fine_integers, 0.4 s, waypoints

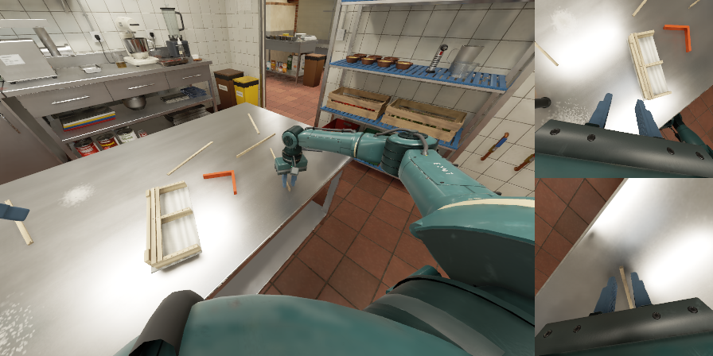R 545 -321 25, 0 0 -100, 18 98 0, 26. L 446 296 281, 38 -19 -90, -42 -91 1, 41. Base. Head -24 42. Camera 106 -34 521, 68 -30 -67, -40 -91 0
54490,-32108,2478,2767,31282,51,2556,44637,29582,28109,29015,-6438,6460,4051,0,0,0,-4160,7345

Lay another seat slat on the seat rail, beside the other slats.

54500,-32105,1247,2764,31273,78,2556,44576,29619,28076,29019,-6435,6447,4051,1,0,0,-4152,7346
